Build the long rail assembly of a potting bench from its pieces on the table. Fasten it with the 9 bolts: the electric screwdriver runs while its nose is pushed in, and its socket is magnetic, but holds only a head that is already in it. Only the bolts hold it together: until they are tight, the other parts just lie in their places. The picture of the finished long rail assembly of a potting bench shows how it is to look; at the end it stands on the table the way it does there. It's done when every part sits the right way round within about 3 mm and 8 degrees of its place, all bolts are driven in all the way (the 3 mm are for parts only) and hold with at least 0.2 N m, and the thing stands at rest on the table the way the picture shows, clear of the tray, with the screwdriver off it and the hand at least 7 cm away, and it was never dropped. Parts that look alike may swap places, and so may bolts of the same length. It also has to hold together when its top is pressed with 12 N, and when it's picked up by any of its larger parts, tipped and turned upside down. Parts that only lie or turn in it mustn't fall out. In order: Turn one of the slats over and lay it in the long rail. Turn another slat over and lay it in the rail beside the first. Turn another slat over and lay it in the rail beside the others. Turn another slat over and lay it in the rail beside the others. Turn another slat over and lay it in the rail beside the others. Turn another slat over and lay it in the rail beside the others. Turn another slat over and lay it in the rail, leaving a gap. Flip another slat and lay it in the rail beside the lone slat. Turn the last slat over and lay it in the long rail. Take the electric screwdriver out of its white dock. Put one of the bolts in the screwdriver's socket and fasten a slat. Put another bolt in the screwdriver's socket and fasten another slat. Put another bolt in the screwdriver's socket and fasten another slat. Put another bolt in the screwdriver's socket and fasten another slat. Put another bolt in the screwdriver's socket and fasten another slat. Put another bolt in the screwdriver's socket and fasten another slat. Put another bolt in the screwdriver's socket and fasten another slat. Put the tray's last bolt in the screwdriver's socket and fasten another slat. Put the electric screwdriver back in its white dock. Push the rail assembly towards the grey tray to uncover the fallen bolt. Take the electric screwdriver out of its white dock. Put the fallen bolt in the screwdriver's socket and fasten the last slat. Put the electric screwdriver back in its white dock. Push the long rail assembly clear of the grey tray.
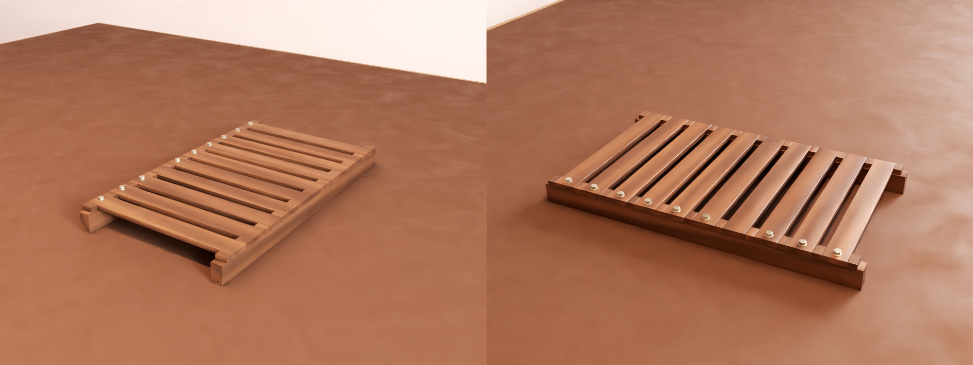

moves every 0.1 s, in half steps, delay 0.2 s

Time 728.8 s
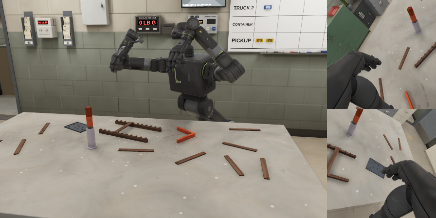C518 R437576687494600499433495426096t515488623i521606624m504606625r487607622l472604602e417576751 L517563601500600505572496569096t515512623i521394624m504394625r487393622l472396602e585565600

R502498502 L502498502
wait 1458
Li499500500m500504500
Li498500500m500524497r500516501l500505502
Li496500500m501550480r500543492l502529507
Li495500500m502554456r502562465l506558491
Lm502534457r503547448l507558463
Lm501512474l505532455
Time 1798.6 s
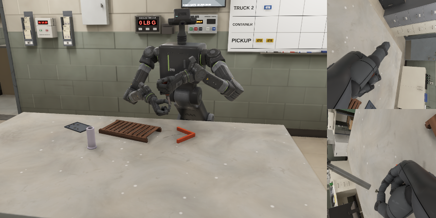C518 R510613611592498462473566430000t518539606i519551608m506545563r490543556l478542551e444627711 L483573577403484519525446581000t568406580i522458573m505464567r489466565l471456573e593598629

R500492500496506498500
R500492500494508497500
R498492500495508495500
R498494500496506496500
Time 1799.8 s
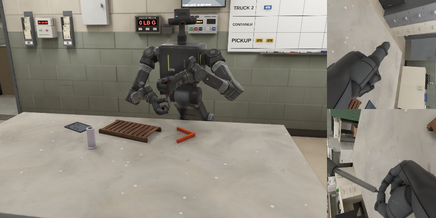C518 R510610609589494456470565430000t518539606i519551608m506545563r490543556l478542551e447629712 L483573577403484519525446581000t568406580i522458573m505464567r489466565l471456573e593598629

hold
R500496502
R500496504
R499498506
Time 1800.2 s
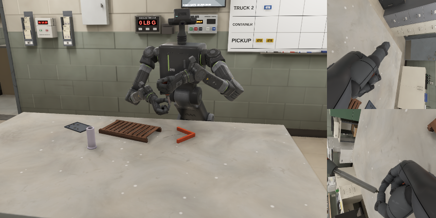C518 R510610608589494456470565430000t517539606i519551608m506545563r490543556l478542551e447629711 L483573577403484519525446581000t568406580i522458573m505464567r489466565l471456573e593598629

R499502508
R501506510
R501506510
R501506510 L500496502
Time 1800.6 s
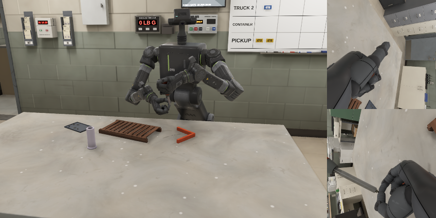C518 R510610609589494455470565430000t517539606i519551608m506545563r490543556l478542551e447629712 L483573577403484519525446581000t568406580i522458573m505464567r489466565l471456573e593598629

R501504508
R501502508
R499500506
hold
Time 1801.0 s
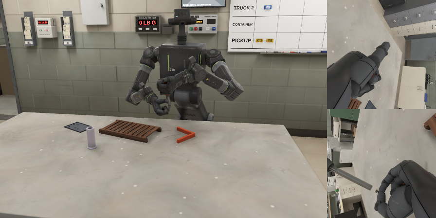C518 R510612610589494455470565430000t517539606i519551608m506545563r490543556l478542551e447630714 L483573577403484519525446581000t568406580i522458573m505464567r489466565l471456573e593598629

hold
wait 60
Ri501496497
hold
hold
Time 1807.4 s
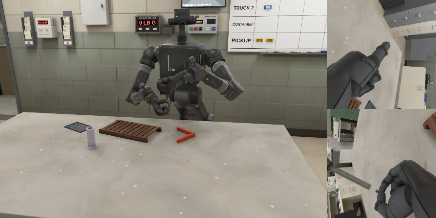C518 R510612611589494455470565430000t517539606i519551608m506545563r490543556l478542551e447630714 L483573577403484519525446581000t568406580i522458573m505464567r489466565l471456573e593598629

hold
R500494500
R498492496500500498500
R499490494
R499490494500500498500
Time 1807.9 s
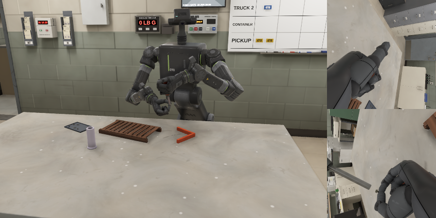C518 R510612610589494456470565430000t517539606i519551608m506545563r490543556l478542551e447630714 L483573577403484519525446581000t568406580i522458573m505464567r489466565l471456573e593598629

R498490496
R498492498
R498492500
R498494500
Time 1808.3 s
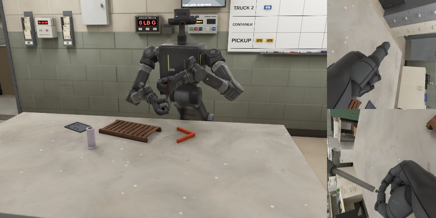C518 R510611609589493456471565430000t517539606i519551608m506545563r490543556l478542551e447629712 L483573577403484519525446581000t568406580i522458573m505464567r489466565l471456573e593598629

R498494500
hold
hold
Rt501504498
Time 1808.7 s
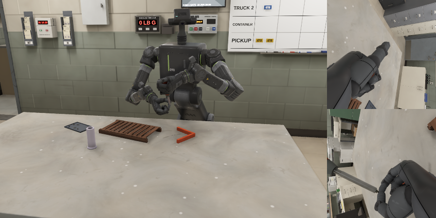C518 R510610608589493456471565430000t517539606i519551608m506545563r490543556l478542551e447629711 L483573577403484519525446581000t568406580i522458573m505464567r489466565l471456573e593598629

hold
R499500506
R499502508
R499504510
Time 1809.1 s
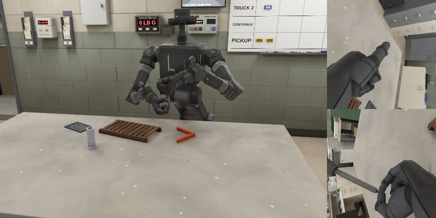C518 R510610608589493455471565430000t517539606i519551608m506545563r490543556l478542551e447629711 L483573577403484519525446581000t568406580i522458573m505464567r489466565l471456573e593598629

R501506510
R501508510
R501506508
R501502506
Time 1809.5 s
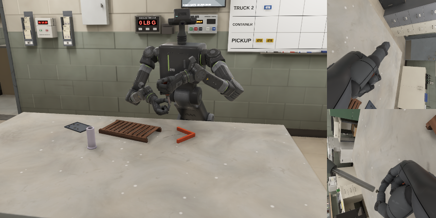C518 R510611609589493455470565430000t518539606i519551608m506545563r490543556l478542551e447630713 L483573577403484519525446581000t568406580i522458573m505464567r489466565l471456573e593598629

R499502506
R500500504
hold
hold
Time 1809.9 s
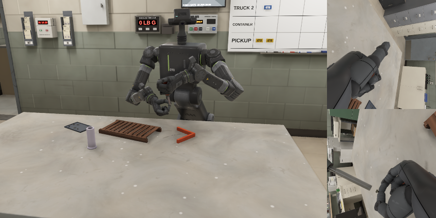C518 R510612610589493455470565430000t518539606i519551608m506545563r490543556l478542551e447630714 L483573577403484519525446581000t568406580i522458573m505464567r489466565l471456573e593598629

hold
Rt501504498
hold
hold
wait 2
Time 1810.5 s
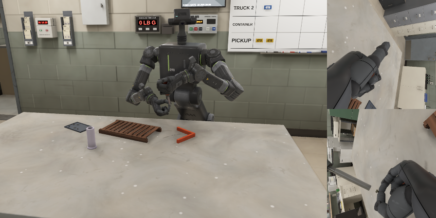C518 R510612610589493456471565430000t518539606i519551608m506545563r490543556l478542551e447630714 L483573577403484519525446581000t568406580i522458573m505464567r489466565l471456573e593598629

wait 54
R498496502500498502500
R498494502502496504500
R498492500501494506500
R498490500501494506500
R498492500502496504500
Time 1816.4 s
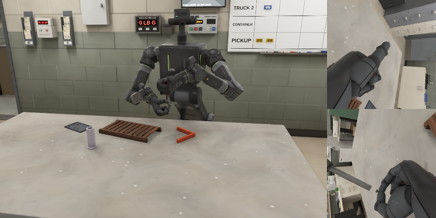C518 R510612610590494457471565430000t518539606i519551607m506545563r490543556l478542551e447629713 L483573577403484519525446581000t568406580i522458573m505464567r489466565l471456573e593598629

R498490498
R498490496
R498490496
R498492498e493492493
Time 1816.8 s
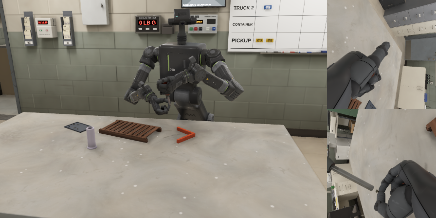C518 R510611609591498459471565430000t518539606i519551607m506545563r490543556l478542551e445627711 L483573577403484519525446581000t568406580i522458573m505464567r489466565l471456573e593598629

Ri501496498
R498494500
R498494500500500500500
hold
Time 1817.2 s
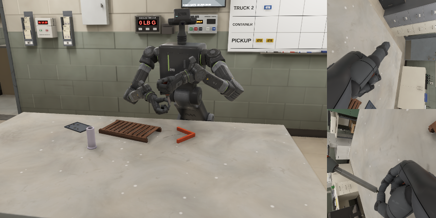C518 R510610608591498459471565430000t518539606i520551608m506545563r490543556l478542551e444626710 L483573577403484519525446581000t568406580i522458573m505464567r489466565l471456573e593598629

Rt501504497
R500498504
R500500504
R499502506
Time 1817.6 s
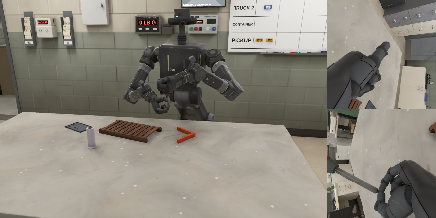C518 R510610608591498459470565430000t518539606i520551608m506545563r490543556l478542551e444626709 L483573577403484519525446581000t568406580i522458573m505464567r489466565l471456573e593598629

R499504508
R501506510
R501506512
R501506510
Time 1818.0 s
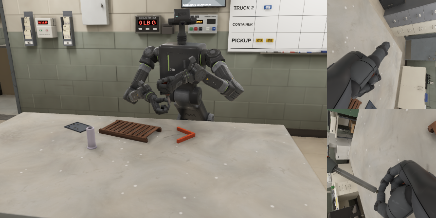C518 R510610609591498459471565430000t518539606i520551608m506545563r490543556l478542551e444626710 L483573577403484519525446581000t568406580i522458573m505464567r489466565l471456573e593598629

R499504508
R499502506
hold
hold
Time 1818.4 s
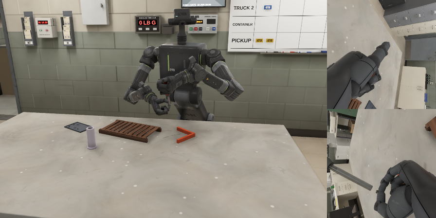C518 R510612610591498459470565430000t518539606i520551608m506545563r490543556l478542551e444627712 L483573577403484519525446581000t568406580i522458573m505464567r489466565l471456573e593598629

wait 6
Rt501504498
hold
hold
hold
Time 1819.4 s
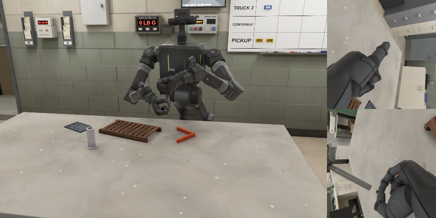C518 R510612610591498459471565430000t518539606i520551608m506545563r490543556l478542551e444627712 L483573577403484519525446581000t568406580i522458573m505464567r489466565l471456573e593598629

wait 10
Ri500496497
hold
hold
hold
hold
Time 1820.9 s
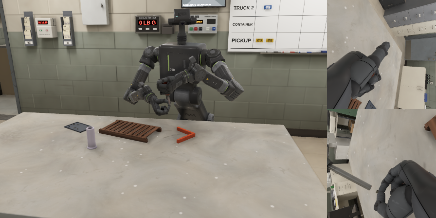C518 R510612610591498459471565430000t518538606i519551607m506545563r490543556l478542551e444627712 L483573577403484519525446581000t568406580i522458573m505464567r489466565l471456573e593598629

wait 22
Rt500504498
hold
hold
hold
hold
hold
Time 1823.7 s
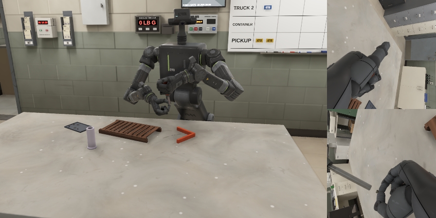C518 R510612610591498459471565430000t518538606i519551607m506545563r490543556l478542551e444627712 L483573577403484519525446581000t568406580i522458573m505464567r489466565l471456573e593598629

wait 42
Rt499504498
hold
hold
hold
hold
hold
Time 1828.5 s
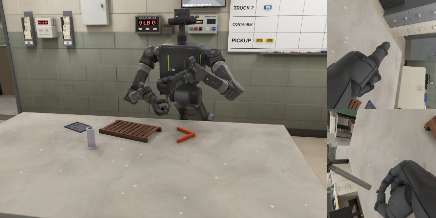C518 R510612610591498459471565430000t518539606i519551607m506545563r490543556l478542551e444627712 L483573577403484519525446581000t568406580i522458573m505464567r489466565l471456573e593598629

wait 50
Rt501504498
hold
hold
hold
hold
hold
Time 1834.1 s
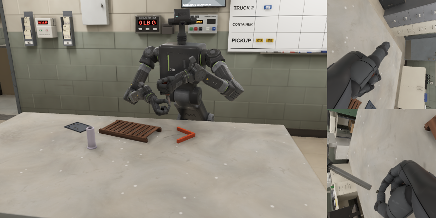C518 R510612610591498459471565430000t518539606i519551607m506545563r490543556l478542551e444627712 L483573577403484519525446581000t568406580i522458573m505464567r489466565l471456573e593598629

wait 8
Ri501497498
R500496502498504500500
R500496502496508500500
R500496502496512500500
R500496502498512500500
R500496502498512500500
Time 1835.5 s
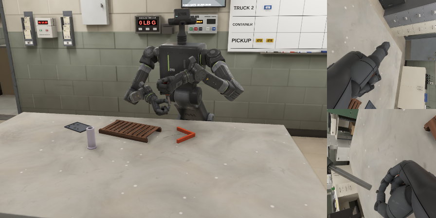C518 R510612610590497456468564430000t518539606i520551607m506545563r490543556l478542551e446629713 L483573577403484519525446581000t568406580i522458573m505464567r489466565l471456573e593598629

R500494500496512500500
R500496500496512500500
R500494502496512500500
R500496502496510500500
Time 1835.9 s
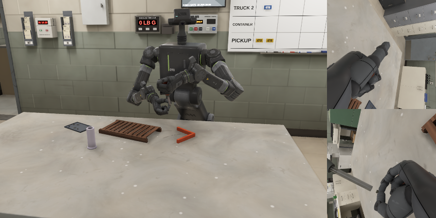C518 R511612609586496449463563432000t518539606i520551607m506545563r490543556l478542551e450631714 L483573577403484519525446581000t568406580i522458573m505464567r489466565l471456573e593598629

R498494502498508500500
R498492500e498498498
R500492498e485492492
R498492496e481490490
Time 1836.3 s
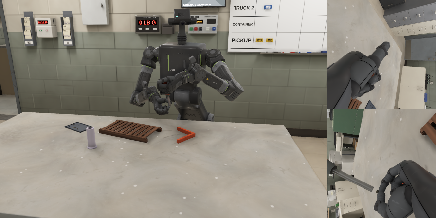C518 R511611609582495443458562433000t518539606i520551607m506545563r490543556l478542551e454634716 L483573577403484519525446581000t568406580i522458573m505464567r489466565l471456573e593598629

R498494498
R498492500e491492495
R500494500
R498494500498500500500
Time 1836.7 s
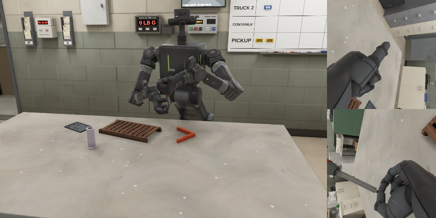C518 R511610608582495443458562434000t518539606i520551607m506545563r490543556l478542551e451632714 L483573577403484519525446581000t568406580i522458573m505464567r489466565l471456573e593598629

hold
hold
hold
R500498504
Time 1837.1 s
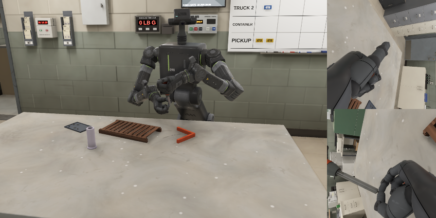C518 R511610607582494443458561433000t518539606i520551607m506545563r490543556l478542551e451632714 L483573577403484519525446581000t568406580i522458573m505464567r489466565l471456573e593598629

R501500506
R501504508
R501506510
R501508512
R501506512i500496498
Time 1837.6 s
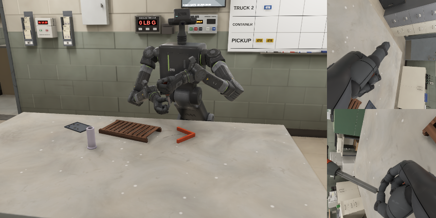C518 R511610608582494443458561433000t518539606i520551608m506545563r490543556l478542551e451632714 L483573577403484519525446581000t568406580i522458573m505464567r489466565l471456573e593598629

R501504510t500505497
Rt500504498i500496498l500500499
R500500504
hold
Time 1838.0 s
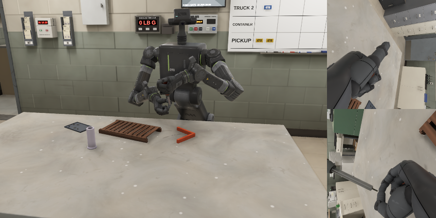C518 R511612609582495443458561433000t518540606i519550607m506545563r490543556l478542551e451633716 L483573577403484519525446581000t568406580i522458573m505464567r489466565l471456573e593598629

hold
hold
hold
R500496502
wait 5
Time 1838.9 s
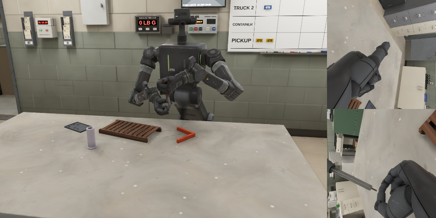C518 R511612610582495443458561433000t518540606i519550607m506545563r490543556l478542550e451633716 L483573577403484519525446581000t568406580i522458573m505464567r489466565l471456573e593598629

hold
hold
hold
hold
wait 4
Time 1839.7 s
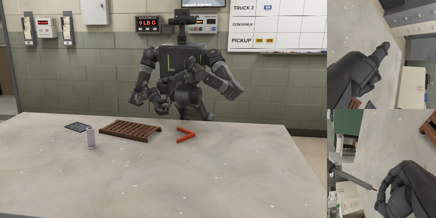C518 R511612610582494443458561433000t518540606i519550607m506545563r490543556l478542550e451633716 L483573577403484519525446581000t568406580i522458573m505464567r489466565l471456573e593598629

hold
hold
hold
hold
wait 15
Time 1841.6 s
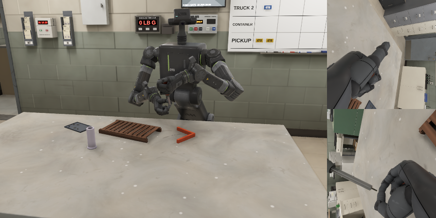C518 R511612610582495443458561433000t518540606i519550607m506545563r490543556l478542550e451633716 L483573577403484519525446581000t568406580i522458573m505464567r489466565l471456573e593598629

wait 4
R497500506
R490510517500498502500t500503499i500499499m500500502r500499502l501499501
R481518528498496504500t500501500i500503500m500499507r500499504l501499503 L497496506
R464520528492492513500t500497501i499508501r500497507l501497506 L492498515498502500500
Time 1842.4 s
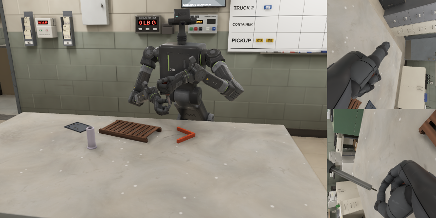C518 R511612610582495443458561433000t518540606i519550607m506545563r490543556l478542550e451633717 L483573577403484519525446581000t568406580i522458573m505464567r489466565l471456573e593598629

R449516522487484523500t499498501i499505501m500499509r500498508l500498507 L483500528494506501500
R439512519485480528500t500496501i499505501 L470504547489510505500
R437512519487480529500t500497500m500500503r500500502 L459506562487512507500
R439510519486480531500i500502500m500501501r500500501l500501502 L453508571485514508500
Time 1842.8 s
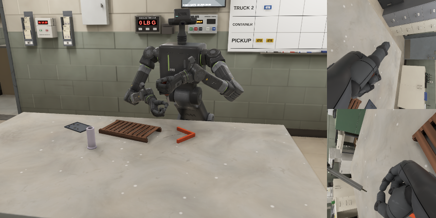C518 R504617615586500448457554428000t518538606i519556608m507543570r490540563l479539556e441631721 L482574580404484521526448581000t568406580i522458573m505464566r489466565l471456573e593599630

R439506519484480530500t500498500i500501500e415424506 L455506573483514508500
R441506519485480528500i500501500 L457508577483516508500
R439508519487480529500i500501500 L457508577483516508500
R439508519487480529500 L455508575483516508500
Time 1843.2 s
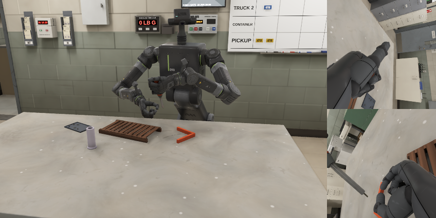C518 R491621619591514460458537417001t518535606i518559608m507544574r490540566l478539560e422617723 L473576593407481532537459583000t568406580i522458573m505464566r489466565l471456573e590604632

R440508517487480529500t500499500i500501500 L455508573485516508500
R441508519484480530500 L455508573483516508500e473518509
R443506520484480530500 L455508571483514508500
R443508520484480530500 L457508572483514510500
